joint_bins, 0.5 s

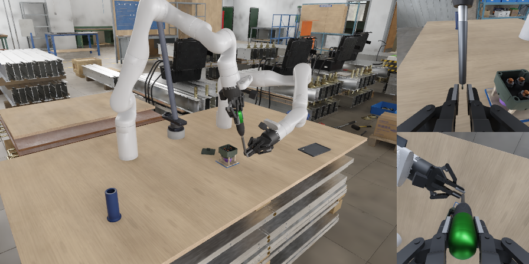R joints 37 24 17 87 -24 62 8, 501 -43 269, 7 29 -95, 35 -90 -25, 32. L joints -30 81 -60 92 -10 39 110, 514 34 91, -16 -91 -37, -99 17 0, 12. Camera 1218 -855 645, -71 59 -38, 64 77 1

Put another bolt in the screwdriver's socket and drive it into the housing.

160 126 133 116 161 151 84 68 117 123 128 129 129 139 127 36
